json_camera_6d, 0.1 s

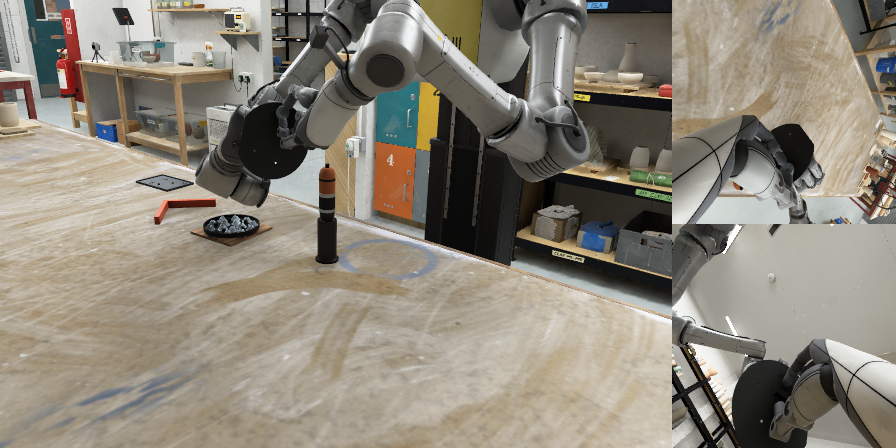R -105 -143 899, 44 28 -85, 24 -95 -19, 13, tips 16 30 122, 18 72 123, 7 47 80, -11 44 71. L -83 -179 880, -55 -29 78, 26 -95 -17, 4, tips 17 -37 122, 19 -66 123, 7 -47 72, -11 -45 64. Base. Camera 457, 1 -94 -35
{"right": {"position": [-0.105, -0.143, 0.899], "rotation": [0.866, 0.119, 0.486, 0.240, -0.951, -0.194], "gripper": 0.013, "thumb": [0.016, 0.030, 0.122], "index": [0.018, 0.072, 0.123], "middle": [0.007, 0.047, 0.080], "ring": [-0.011, 0.044, 0.071]}, "left": {"position": [-0.083, -0.179, 0.880], "rotation": [-0.794, -0.110, -0.598, 0.260, -0.951, -0.170], "gripper": 0.004, "thumb": [0.017, -0.037, 0.122], "index": [0.019, -0.066, 0.123], "middle": [0.007, -0.047, 0.072], "ring": [-0.011, -0.045, 0.064]}, "base": [0.000, 0.000, 0.000]}

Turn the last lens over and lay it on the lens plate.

{"right": {"position": [-0.105, -0.143, 0.899], "rotation": [0.866, 0.119, 0.486, 0.241, -0.951, -0.195], "gripper": 0.007, "thumb": [0.017, 0.035, 0.122], "index": [0.018, 0.068, 0.123], "middle": [0.007, 0.047, 0.080], "ring": [-0.011, 0.044, 0.071]}, "left": {"position": [-0.083, -0.180, 0.880], "rotation": [-0.794, -0.110, -0.598, 0.260, -0.951, -0.170], "gripper": 0.000, "thumb": [0.015, -0.042, 0.120], "index": [0.019, -0.062, 0.121], "middle": [0.007, -0.047, 0.072], "ring": [-0.011, -0.045, 0.064]}, "base": [0.000, 0.000, 0.000]}
